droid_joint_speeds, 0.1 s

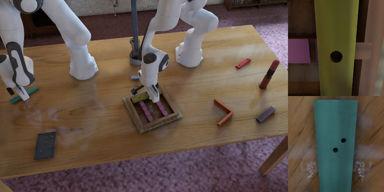R joints -57 21 -7 153 20 7 -28, 210 -728 20, 0 0 -100, 82 58 0, 50. L joints 54 21 -4 146 5 13 -30, 351 21 41, 1 0 -100, -97 -25 0, 31. Camera 1261 -161 1137, -63 11 -77, 16 99 0

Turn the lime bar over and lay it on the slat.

[-0.02, 0.02, 0.02, 0.00, 0.01, -0.02, -0.01, 0.38, 0.00, 0.00, 0.00, 0.00, 0.00, 0.00, 0.00, 0.43]
